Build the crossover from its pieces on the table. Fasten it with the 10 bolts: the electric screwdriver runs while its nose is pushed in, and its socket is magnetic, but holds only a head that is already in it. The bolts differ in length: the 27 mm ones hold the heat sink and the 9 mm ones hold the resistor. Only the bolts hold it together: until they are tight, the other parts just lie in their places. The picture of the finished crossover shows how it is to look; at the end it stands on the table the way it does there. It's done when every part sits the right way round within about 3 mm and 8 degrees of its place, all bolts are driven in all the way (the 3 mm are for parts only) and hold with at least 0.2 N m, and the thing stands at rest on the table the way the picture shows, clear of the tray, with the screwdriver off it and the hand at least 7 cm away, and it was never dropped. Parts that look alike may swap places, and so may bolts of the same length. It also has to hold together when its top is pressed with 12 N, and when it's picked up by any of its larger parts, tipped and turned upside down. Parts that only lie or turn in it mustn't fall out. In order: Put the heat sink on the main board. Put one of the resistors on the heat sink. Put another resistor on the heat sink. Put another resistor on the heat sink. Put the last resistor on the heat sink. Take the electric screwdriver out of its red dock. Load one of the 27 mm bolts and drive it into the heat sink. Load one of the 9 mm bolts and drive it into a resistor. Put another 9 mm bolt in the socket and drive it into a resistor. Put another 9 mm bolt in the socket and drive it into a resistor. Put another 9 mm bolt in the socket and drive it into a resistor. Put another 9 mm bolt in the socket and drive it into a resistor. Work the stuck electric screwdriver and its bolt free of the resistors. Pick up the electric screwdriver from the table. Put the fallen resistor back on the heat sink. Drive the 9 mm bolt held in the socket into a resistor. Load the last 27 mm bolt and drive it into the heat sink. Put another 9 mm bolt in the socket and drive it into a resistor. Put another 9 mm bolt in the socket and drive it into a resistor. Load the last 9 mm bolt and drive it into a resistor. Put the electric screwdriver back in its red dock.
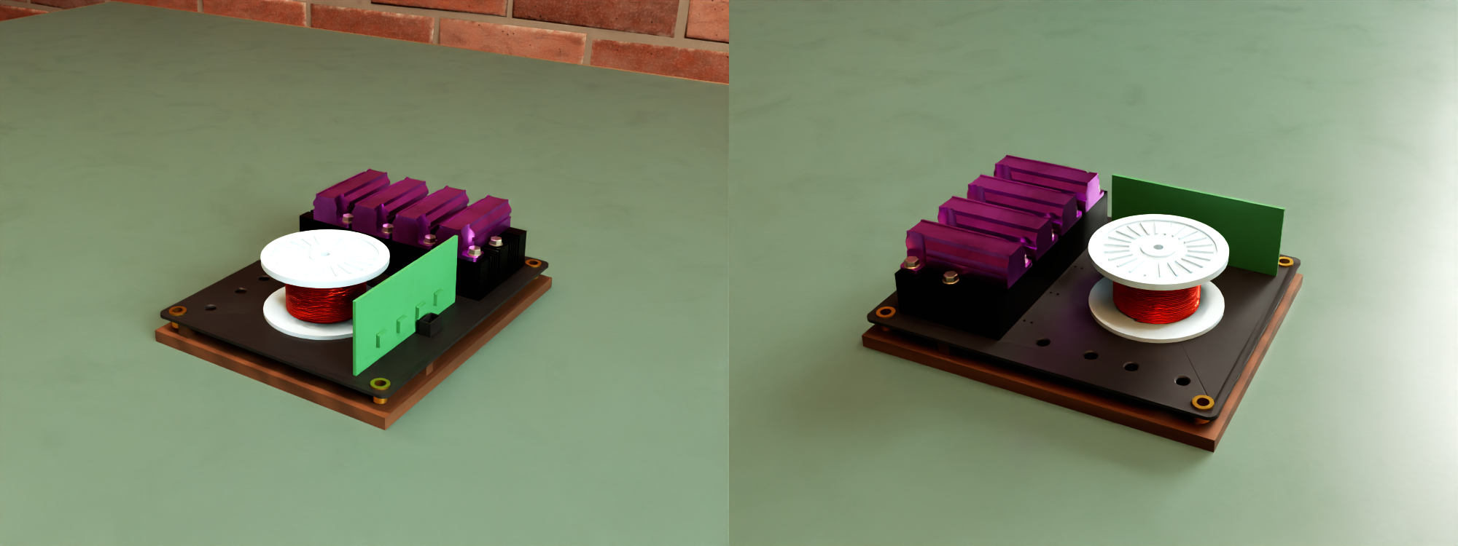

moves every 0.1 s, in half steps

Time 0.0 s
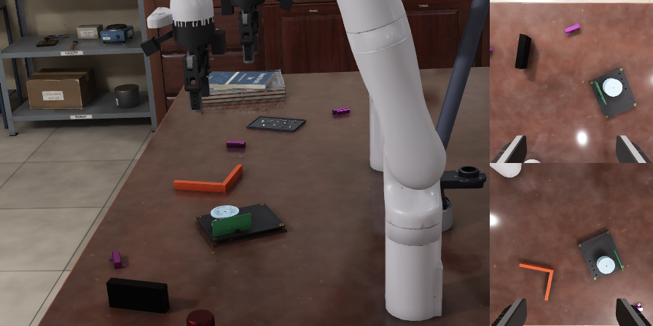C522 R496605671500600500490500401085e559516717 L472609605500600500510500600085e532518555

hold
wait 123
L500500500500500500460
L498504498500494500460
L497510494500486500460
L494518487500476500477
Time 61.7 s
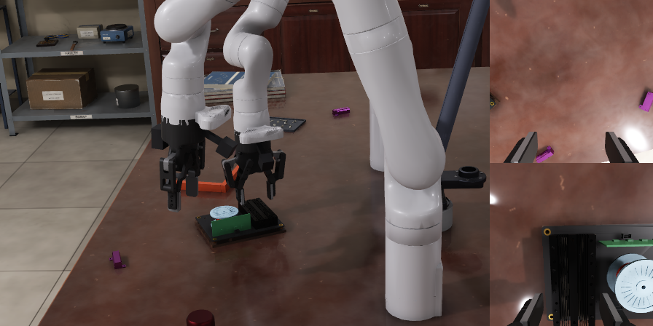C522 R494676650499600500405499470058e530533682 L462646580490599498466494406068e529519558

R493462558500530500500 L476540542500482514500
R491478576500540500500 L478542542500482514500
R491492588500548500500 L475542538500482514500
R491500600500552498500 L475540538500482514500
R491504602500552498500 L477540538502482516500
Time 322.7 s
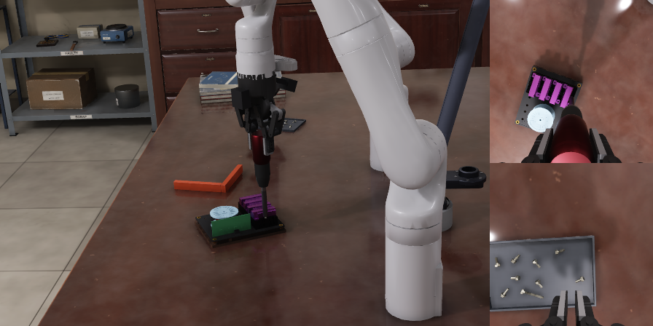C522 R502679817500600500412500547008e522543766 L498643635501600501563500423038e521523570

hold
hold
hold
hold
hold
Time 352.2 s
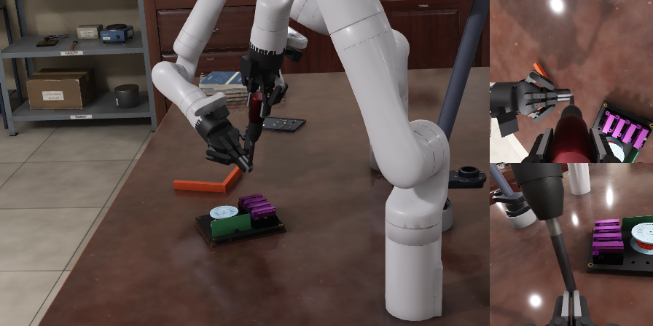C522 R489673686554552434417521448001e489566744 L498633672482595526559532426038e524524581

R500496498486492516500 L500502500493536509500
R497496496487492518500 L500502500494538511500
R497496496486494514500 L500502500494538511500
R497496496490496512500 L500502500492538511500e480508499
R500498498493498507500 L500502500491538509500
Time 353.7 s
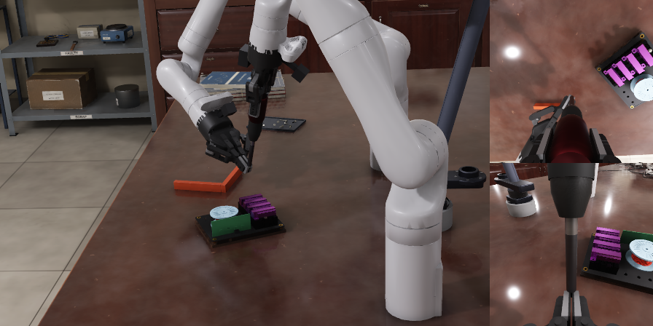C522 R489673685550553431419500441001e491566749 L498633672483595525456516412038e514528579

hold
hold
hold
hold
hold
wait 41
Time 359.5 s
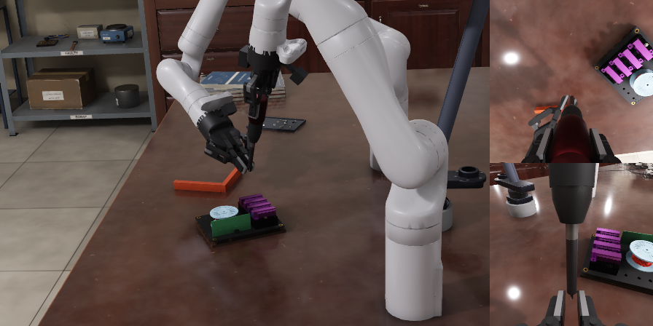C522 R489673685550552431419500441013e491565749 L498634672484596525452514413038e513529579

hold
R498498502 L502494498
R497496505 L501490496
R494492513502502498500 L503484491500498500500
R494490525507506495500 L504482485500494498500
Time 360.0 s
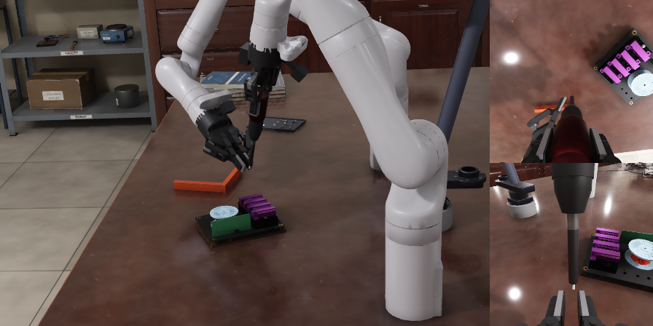C522 R488671687550553431419501442013e492565749 L499632671484596524453514413038e514528578

R496492537516512487496 L505484479501488496500e507492481
R501494544523520480500 L504488471499482492500
R508498549533526475500e515470481 L499494466498474490500
R510502555540534470504 L495500464498468488500
R517506556544538467500 L492506461498466488500
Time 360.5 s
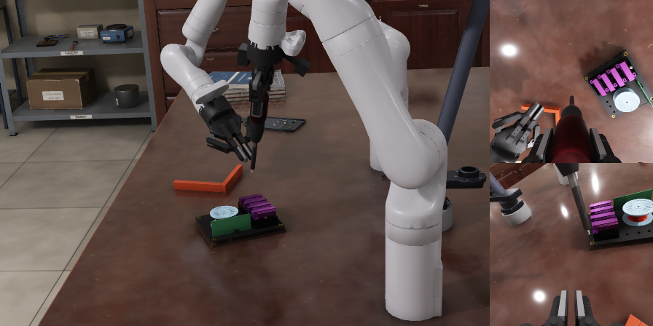C522 R489671699546561435411533467007e495559747 L499631663487597520474517405038e516526573

R517506560544542467500 L492504461498466488500
R519504558544542469500 L494502462496466488500
R519504560544544469500 L494504462496466488500
R517504560542546471500e516472469 L492502461496466488500
R520506562542548471500 L492502461497466490500
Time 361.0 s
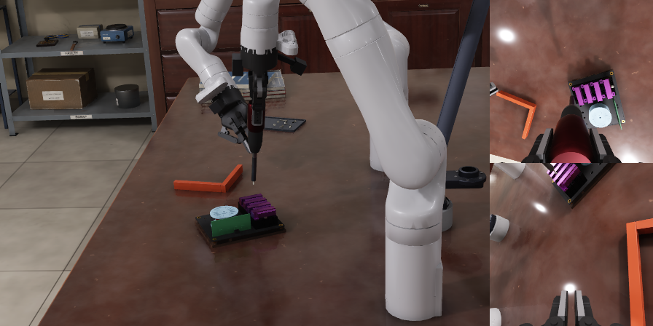C522 R494672715540572443422560521007e500550741 L497632653492599514507515401038e519524570

R520508562540548472500 L492502463495464491500
R518506564540550474500 L494504462495464491500
R518504564539550476500 L496504462495466491500
R518504562539552478500 L494504460495466491500
R520506564537554478500 L494504460493466493500
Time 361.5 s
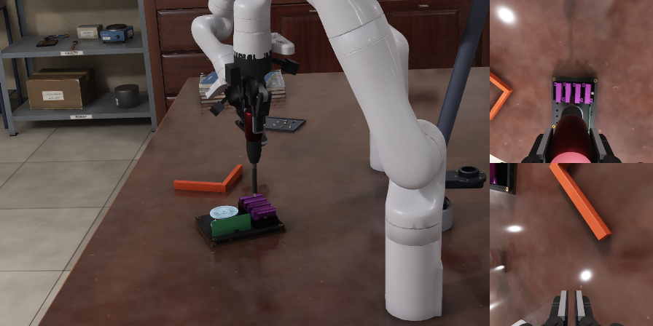C522 R499674731534582453459558571007e504546736 L495633643496600508539509408038e521523568

R515504560535554478500 L494504462493466493500
R517504560535556480500e503494477 L495504466493468493500e499500494
R519506558533556481500 L495504468493470493500
R519504560532558483500 L496502474495476497500
R518504562532558485500 L497500482498484498500
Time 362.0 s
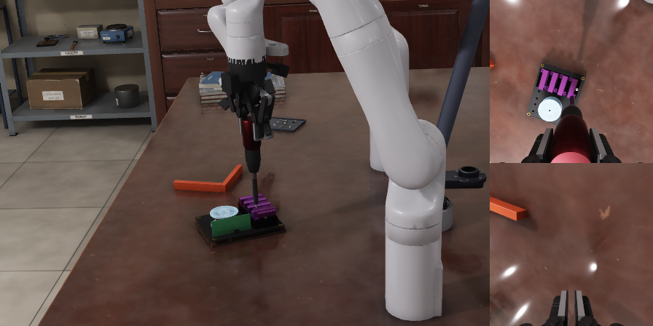C522 R504675747526589463512535593007e505544732 L494634635500600502561502421038e522522567

R518504562532560487500 L498498490498492498500
R518506562530560487500 L497498496498496498500
R518504562528562488500e492506489
R518502562527562490500
R519504560527562492500
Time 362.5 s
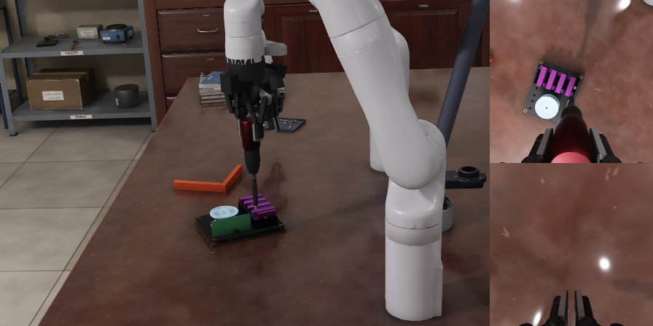C522 R508676764518595474564509576007e504544730 L494634634501600501563501423038e522522567

R520506562525564494500
R520506562524564496500e488512500
R520506564524564496500
R518506562522564499500
R519506560520566499500
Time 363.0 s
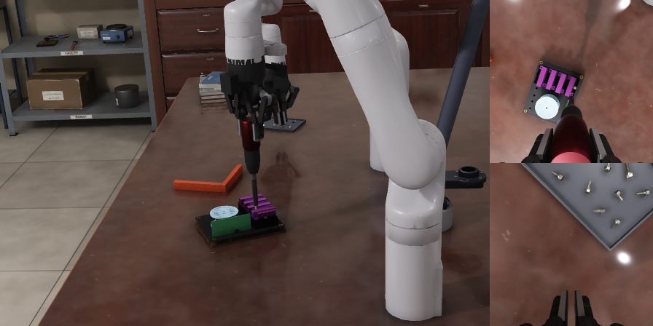C522 R513678780509599486596495527007e502547731 L494634634501600501563501423038e522522567

R518504562518566501500
R517504560519566503500
R517504558517562505500
R513504549513554506500e488516516
R510502539511544504500
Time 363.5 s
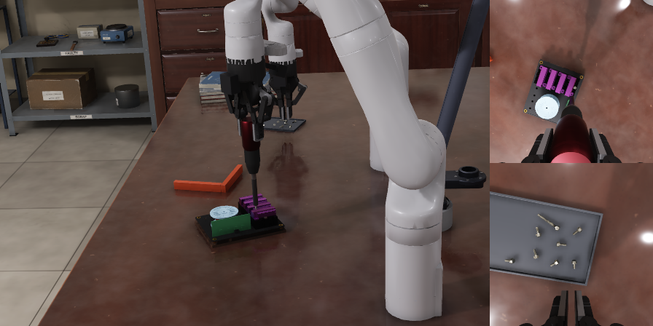C522 R517679793502600496597497476007e499550736 L494634634501600501563501423038e522522567

R508502527507530503500
R506502515504516501500
R503502508
hold
R500500500500500500500
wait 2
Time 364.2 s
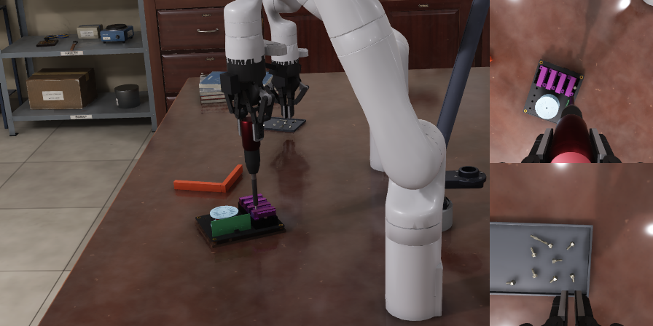C522 R518679797500600499592500462007e498552738 L494634634501600501563501423038e522522567

hold
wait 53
R500500500500498500504 L500500500
R503510510500484500500 L500508498
R509522519500468500500 L502518498
R509532519500470500500 L502522498
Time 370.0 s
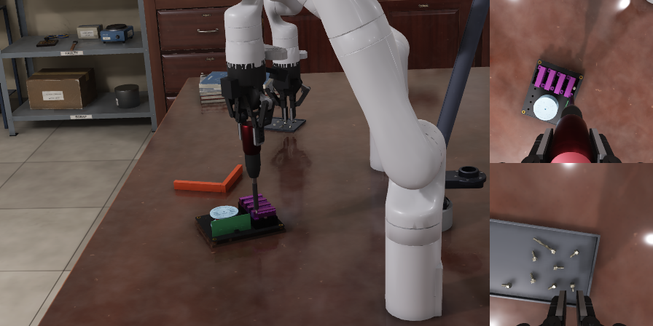C522 R519682800500600499597499475011e499552741 L494637633501600501563500423038e521523567

R505536509500484500500 L500518500
R500530502 L500512498
R500518502 L500508498
R500508500 L500502500
L502502502
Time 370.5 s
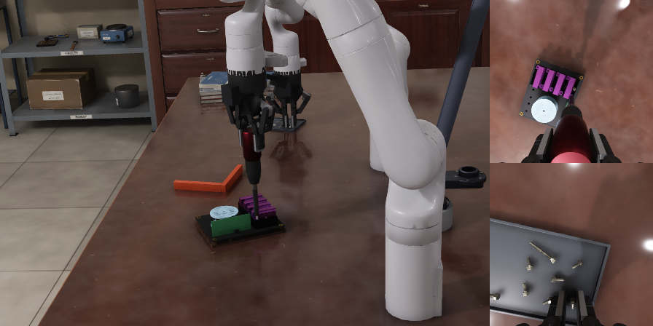C522 R519687800500600499598500479011e498555746 L494640633501600501563501423038e520523568

L500502502
L496502503
R502504500500500500500 L496502499
L499502494
L506500497
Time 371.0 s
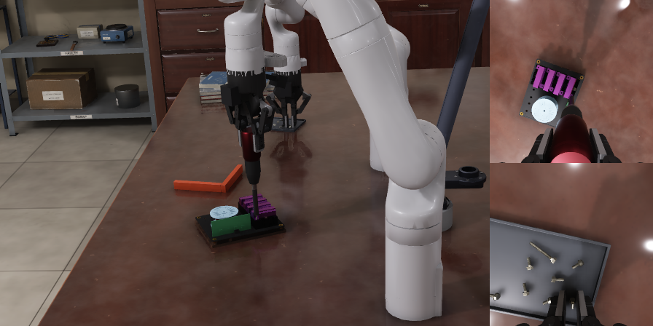C522 R519687800500600499598500479011e498555746 L493640633501600502563501423038e520523568

L507500503
L503500506
L496502503
L496504501
L502508500
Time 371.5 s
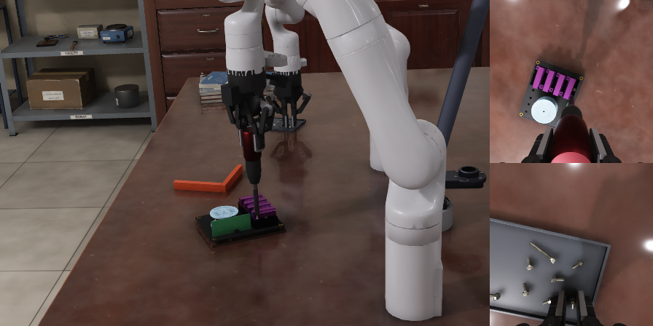C522 R519687800500600499598500479011e498555746 L494640634501600501563500423038e519524568

L502510500
L498508498
L495506497
L499506494
L504506499
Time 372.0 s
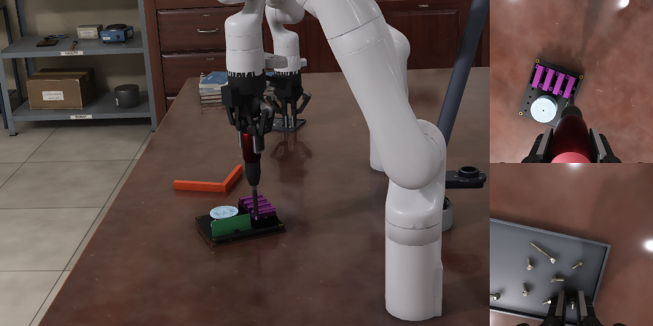C522 R519687800500600499598500479011e498555746 L494641633500600501563501423038e520523568

L507506505
L503506506
L499508504
hold
L502508500
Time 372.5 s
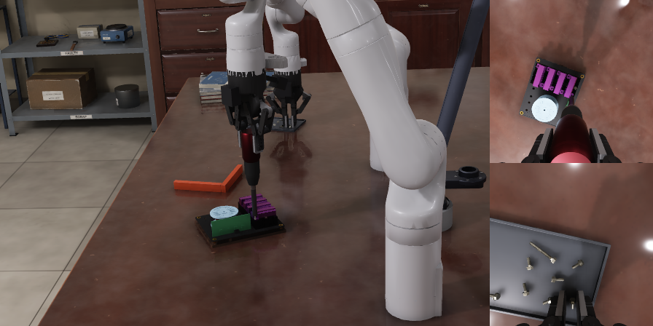C522 R519687800500600499598500479011e498555746 L493641634500600500563500423038e520524569

L504506499504500497500
hold
hold
hold
hold
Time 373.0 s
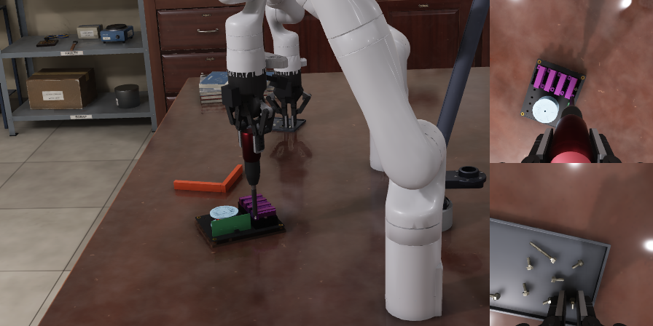C522 R519687800500600499598500479011e498555746 L493641634500600502563502423038e520523568

hold
L502508498
hold
hold
hold
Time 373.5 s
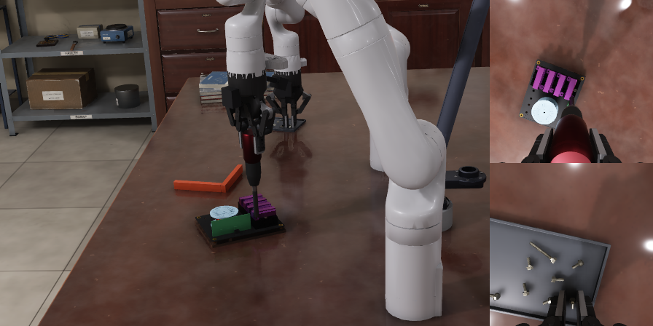C522 R519687800500600499598500479011e498555746 L494641634501600502563501423038e520523568

hold
hold
hold
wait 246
L500502502
L501500504
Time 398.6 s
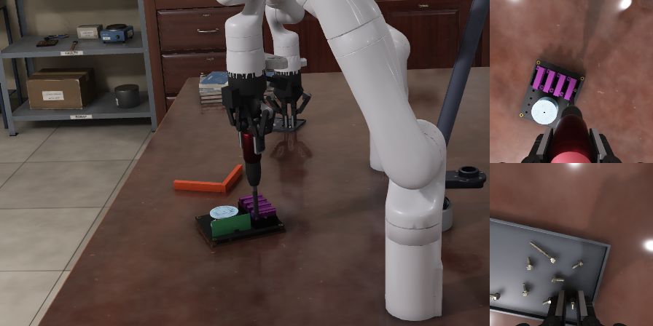C522 R519687800500600499598500479011e498555746 L494641634501600502563501423038e520523568

L500500502
L499502496
L503502495
L506502497
L504502501
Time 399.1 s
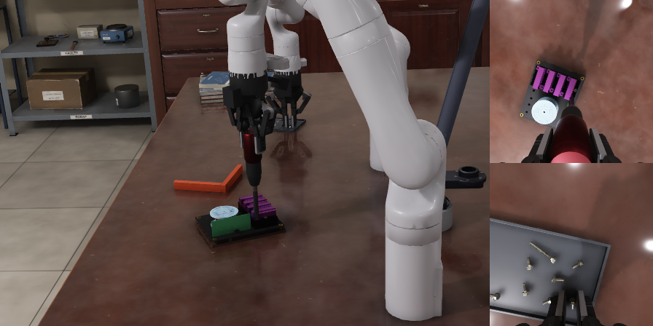C522 R519687800500600499598500479011e498555746 L494641634500600502563502423038e520523568

L500502502
L496502501
L496502499
L497502496
L501502496
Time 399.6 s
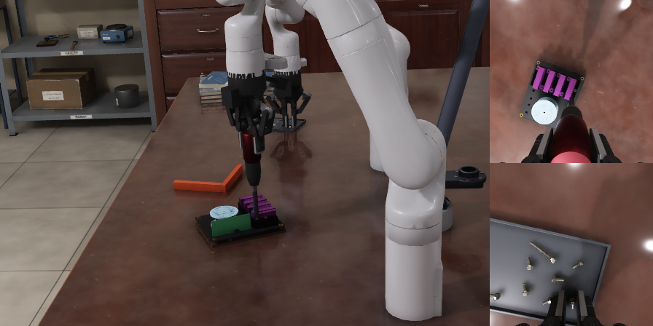C522 R519687800500600499598500479011e498555746 L494641634501600502563501423038e520523568

L506502499
L505502503
L501504504
L498504500
L498502498
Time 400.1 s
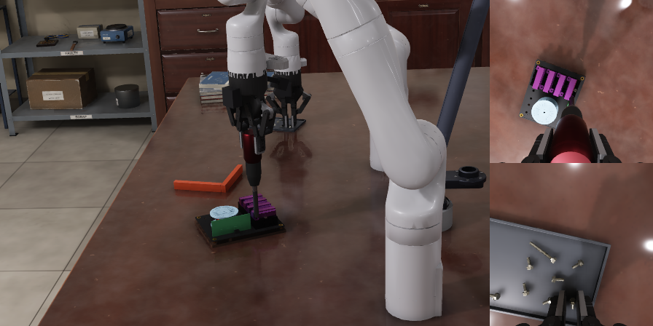C522 R519687800500600499598500479011e498555746 L494641634500600502563501423038e520523569

Le490504498
L500502500
hold
hold
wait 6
L500508498
